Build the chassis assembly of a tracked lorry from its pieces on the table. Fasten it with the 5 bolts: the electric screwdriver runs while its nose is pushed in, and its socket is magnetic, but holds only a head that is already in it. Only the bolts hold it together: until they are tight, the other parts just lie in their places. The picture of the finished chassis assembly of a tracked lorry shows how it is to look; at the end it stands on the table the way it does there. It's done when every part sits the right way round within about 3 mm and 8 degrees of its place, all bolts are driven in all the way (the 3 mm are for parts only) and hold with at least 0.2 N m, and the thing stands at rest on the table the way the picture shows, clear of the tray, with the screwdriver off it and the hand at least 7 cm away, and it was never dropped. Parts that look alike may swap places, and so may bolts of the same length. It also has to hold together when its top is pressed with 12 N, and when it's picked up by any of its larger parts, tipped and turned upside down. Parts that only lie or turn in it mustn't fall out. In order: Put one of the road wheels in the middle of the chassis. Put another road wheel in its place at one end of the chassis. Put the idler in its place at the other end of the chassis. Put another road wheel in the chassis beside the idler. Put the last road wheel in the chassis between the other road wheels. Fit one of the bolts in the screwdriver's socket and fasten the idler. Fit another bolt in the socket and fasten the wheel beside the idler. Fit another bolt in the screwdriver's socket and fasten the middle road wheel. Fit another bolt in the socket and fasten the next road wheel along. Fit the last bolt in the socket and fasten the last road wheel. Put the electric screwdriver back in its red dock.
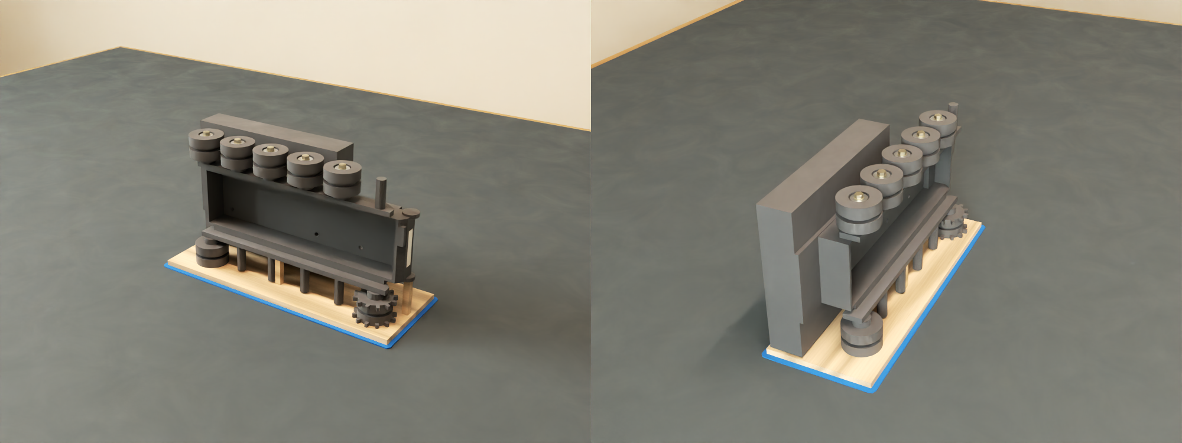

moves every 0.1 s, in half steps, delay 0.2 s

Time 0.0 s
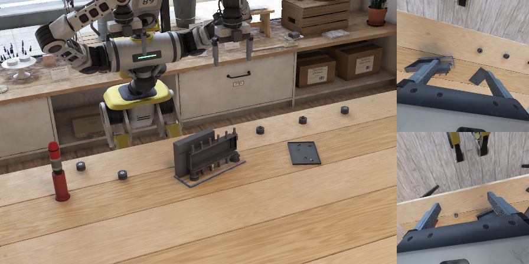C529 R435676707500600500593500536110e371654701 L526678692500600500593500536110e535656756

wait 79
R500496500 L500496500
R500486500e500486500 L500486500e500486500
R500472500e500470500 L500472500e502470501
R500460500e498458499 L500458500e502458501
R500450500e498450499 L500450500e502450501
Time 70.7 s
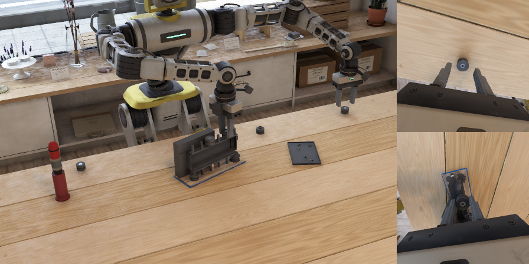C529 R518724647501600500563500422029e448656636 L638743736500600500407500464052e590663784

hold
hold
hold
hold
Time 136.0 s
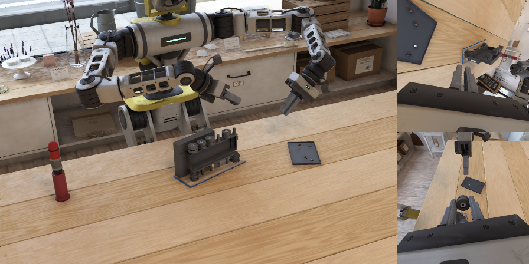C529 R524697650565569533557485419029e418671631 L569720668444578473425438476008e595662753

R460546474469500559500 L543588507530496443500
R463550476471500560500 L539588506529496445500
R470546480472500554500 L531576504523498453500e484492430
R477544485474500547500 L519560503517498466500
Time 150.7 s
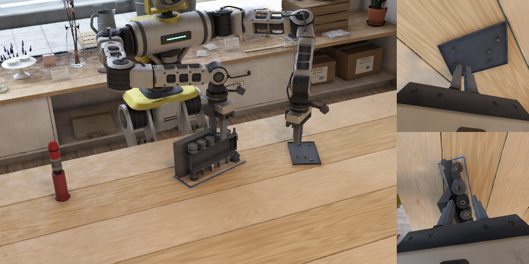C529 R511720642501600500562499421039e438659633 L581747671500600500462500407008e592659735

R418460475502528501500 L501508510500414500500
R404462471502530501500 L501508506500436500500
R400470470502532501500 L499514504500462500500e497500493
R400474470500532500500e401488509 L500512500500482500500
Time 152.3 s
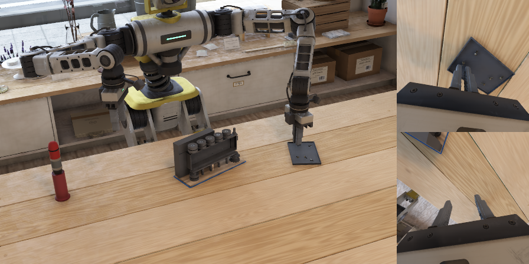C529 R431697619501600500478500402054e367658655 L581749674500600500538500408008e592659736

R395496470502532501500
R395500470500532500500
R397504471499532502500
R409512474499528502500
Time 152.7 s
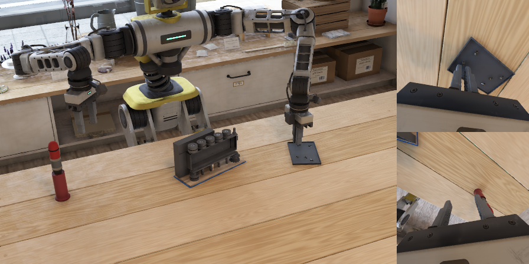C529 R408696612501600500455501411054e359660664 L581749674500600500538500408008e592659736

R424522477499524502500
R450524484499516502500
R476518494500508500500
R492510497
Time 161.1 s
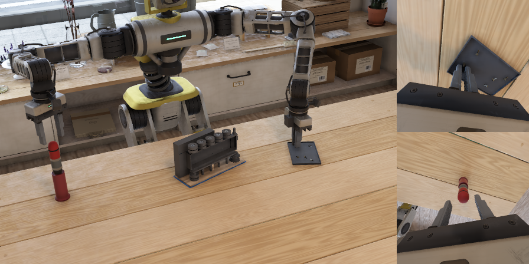C529 R388701607500600500437500422054e356661670 L581752674499600501535501406008e592661735

L500502500499500497497
hold
L500502500500500500500
L500502500502500501508
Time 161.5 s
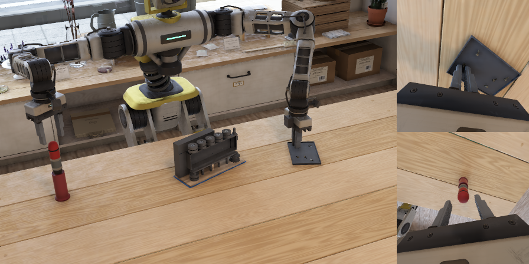C529 R388701607501600500437500422054e356661670 L581752674501600500535500406008e592660734

hold
L500502500500500500500
L499502502500500500497
hold
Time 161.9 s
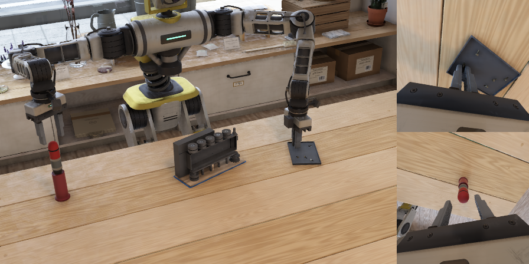C529 R388701607500600500437500422054e356661670 L581752673500600501535501406006e592661734

hold
hold
hold
L500502500500500500508
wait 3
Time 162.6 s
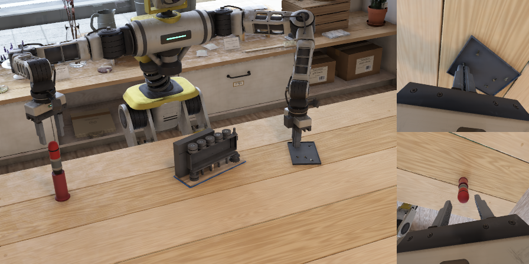C529 R388701607500600500437500422054e356661670 L581752674500600501535500406002e592661734

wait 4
Le506570535
Re500500500
Le502532518
hold
hold
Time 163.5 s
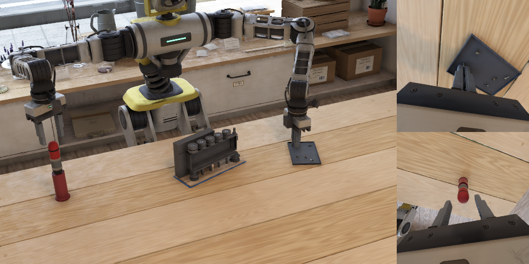C529 R388700607501600500437500422054e356661670 L581752674500600501535501406002e593669738

hold
hold
hold
hold
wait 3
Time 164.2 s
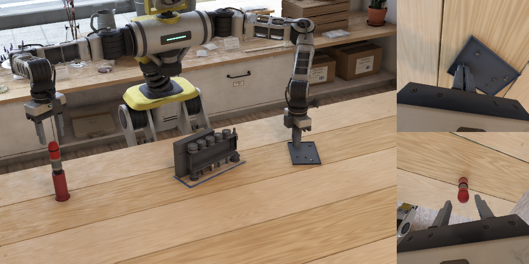C529 R388701607501600500437500422054e356662670 L581752674500600500535500406002e593669739

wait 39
R500506500 L500500500500500500492
R500516500 L499494502499502502500
R498530499 L497484501499512504500
R498550499502500501500 L496470499498528511500
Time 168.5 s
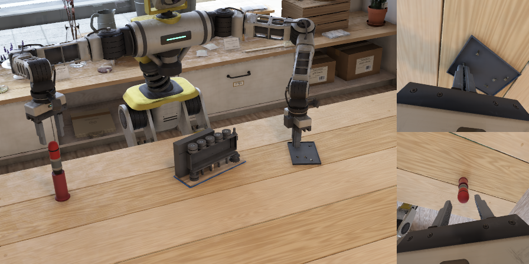C529 R388702607501600500437500422054e356662670 L581752674500600500535500406002e593669739

R499566502 L488464500492548519500
R500568500 L482464502486568525500
R500560500 L476468504481578528500
R500544500 L470470506477582528500
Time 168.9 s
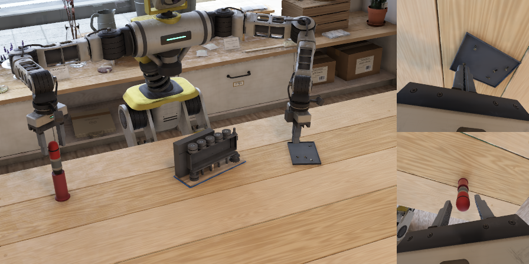C529 R388713607500600501437501422054e356663671 L579746674489599498509499400002e594668744

R500526500 L465472506471582526500
R499512502 L464472508465582528500
R499504502500500500492 L461476508461580527500e500504522
Re499496502 L461478508458576525500
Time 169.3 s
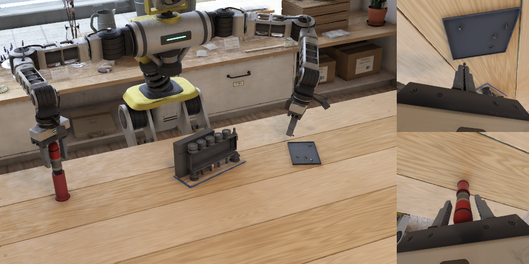C529 R388721607500600501437501422054e355663671 L572739675466594493453477415002e594669749

L460480507451574523500
R500502500500500500492 L458482509447572523500
R501498498 L458480506443568522500
R500500500500500500492 L457482508439564520500
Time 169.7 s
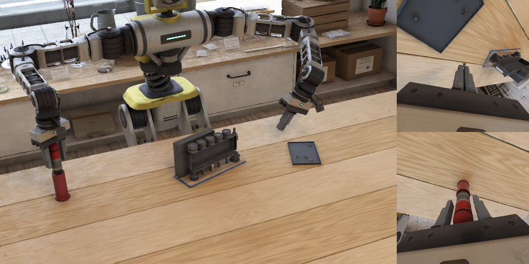C529 R388722607500600501437501422038e355662671 L563735677444582488425444464002e594672754

L458482506435560519500
R502500501500500500492 L458482506432558520500e498514511
L458484506429554518500
L459484504424550517500
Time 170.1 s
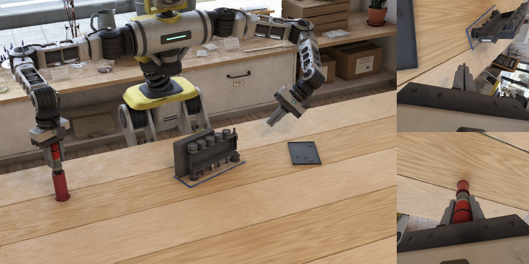C529 R387722607500600501437500422031e355662671 L555731678428568484430431520002e594675756

L457486503421544518500
L458486501420540517500
L460486500424534515500
L465490499429528513500
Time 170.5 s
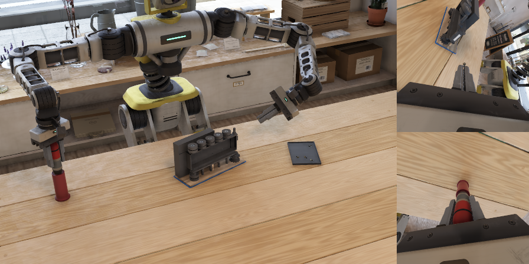C529 R388722607499600500437500422031e355663671 L545727679413545481460456581002e593682758

L473494497443518511500
L485496497468510505500
L494498498486504503500
hold
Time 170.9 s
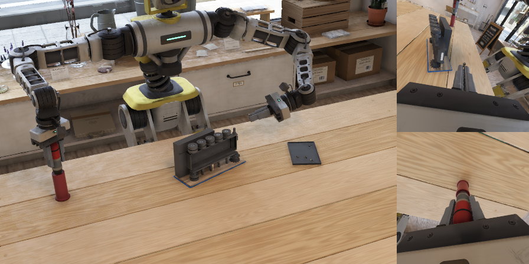C529 R388722607499600500437500422031e355663671 L538725678406527480478496597002e591687758

hold
hold
hold
hold
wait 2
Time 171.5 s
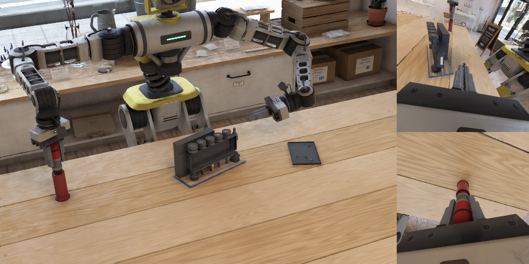C529 R388722607499600500437500422031e355663671 L538725678406526480479499598002e591687758

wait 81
R500500500501500498490
R500494500
R500486500
R500466500
R499444502
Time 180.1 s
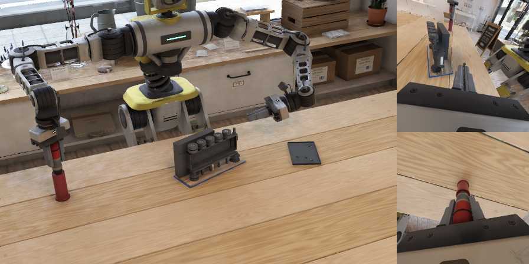C529 R388720607500600501437501422031e355663671 L538725678406526480479499598002e591687758

R500426500
R500414500
R509410504499498502500
R522414510499496502500
